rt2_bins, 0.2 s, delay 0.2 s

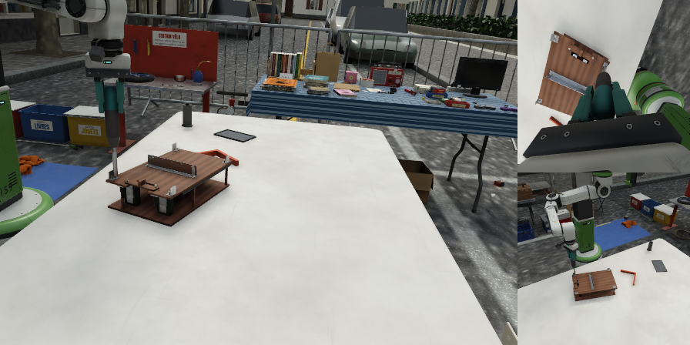R 595 -383 1019, 1 0 -100, -93 -37 -1, 32. Base. Camera 1051 -1332 1266, -9 93 -36, 99 13 7

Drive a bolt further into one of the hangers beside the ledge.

0 128 128 125 128 128 128 255 128 128 128
